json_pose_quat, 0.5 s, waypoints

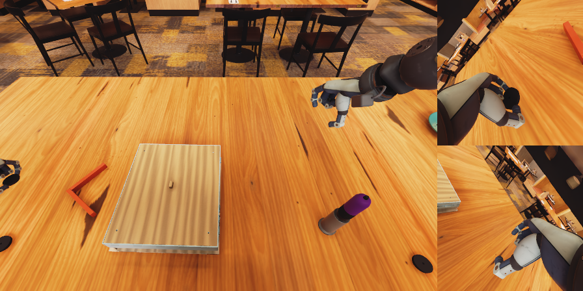R 476 -243 266, 0 8 -100, 96 29 3, 35, tips 13 6 96, 12 71 93, 5 37 62, -8 34 55. L 419 618 53, -5 -11 -99, -100 -3 5, 23, tips 13 -15 90, 14 -63 91, 5 -38 53, -8 -36 47. Base. Head 0 50. Camera 129 1 568, 64 0 -77, 0 -100 0
{"right": {"position": [0.476, -0.243, 0.266], "rotation": [0.022, -0.593, -0.804, -0.033], "gripper": 0.035, "thumb": [0.013, 0.006, 0.096], "index": [0.012, 0.071, 0.093], "middle": [0.005, 0.037, 0.062], "ring": [-0.008, 0.034, 0.055]}, "left": {"position": [0.419, 0.618, 0.053], "rotation": [0.058, 0.717, -0.695, 0.022], "gripper": 0.023, "thumb": [0.013, -0.015, 0.090], "index": [0.014, -0.063, 0.091], "middle": [0.005, -0.038, 0.053], "ring": [-0.008, -0.036, 0.047]}, "base": [0.000, 0.000, 0.000], "head": [-0.001, 0.872]}

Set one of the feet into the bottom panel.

{"right": {"position": [0.488, -0.188, 0.276], "rotation": [0.072, -0.553, -0.823, -0.107], "gripper": 0.028, "thumb": [0.012, 0.009, 0.092], "index": [0.013, 0.069, 0.092]}, "left": {"position": [0.437, 0.525, 0.091], "rotation": [0.227, 0.729, -0.639, 0.089], "gripper": 0.008, "thumb": [0.013, -0.019, 0.090], "index": [0.014, -0.059, 0.090]}}
